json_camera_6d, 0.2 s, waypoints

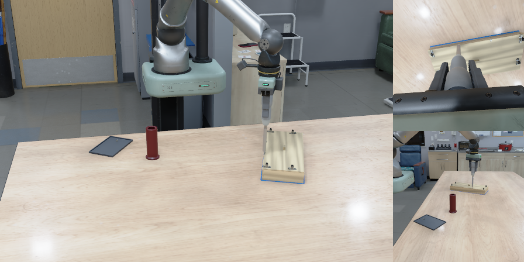R 223 -63 1617, 0 92 39, 26 -38 89, 35. Base. Camera 771, 0 -92 -39
{"arm": {"position": [0.223, -0.063, 1.617], "rotation": [-0.966, -0.101, 0.238, 0.258, -0.380, 0.888], "gripper": 0.035}, "base": [0.000, 0.000, 0.000]}

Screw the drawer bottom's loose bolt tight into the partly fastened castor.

{"arm": {"position": [0.225, -0.060, 1.618], "rotation": [-0.966, -0.100, 0.239, 0.259, -0.379, 0.888], "gripper": 0.025}, "base": [0.000, 0.000, 0.000]}
